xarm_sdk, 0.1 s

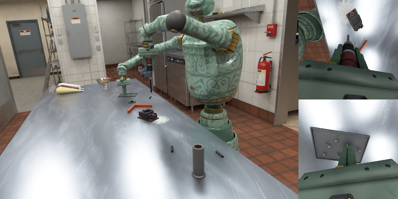R 509 -535 21, 0 0 -100, 100 -5 0, 2. L 429 -4 288, 1 0 -100, 96 -29 0, 34. Base. Camera 785 1241 480, -25 -93 -28, -96 28 -8
right.set_servo_cartesian([509.0, -534.6, 21.4, -179.9, -0.2, 86.9])
right.set_gripper_position(13)
left.set_servo_cartesian([428.9, -3.6, 287.6, 179.8, -0.3, 73.3])
left.set_gripper_position(259)
base.move(0.0, 0.0, 0.0)

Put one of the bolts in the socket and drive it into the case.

right.set_servo_cartesian([507.4, -520.8, 46.7, -178.6, -2.4, 87.6])
right.set_gripper_position(0)
left.set_servo_cartesian([428.6, -3.5, 288.7, 179.7, -0.3, 73.3])
left.set_gripper_position(182)
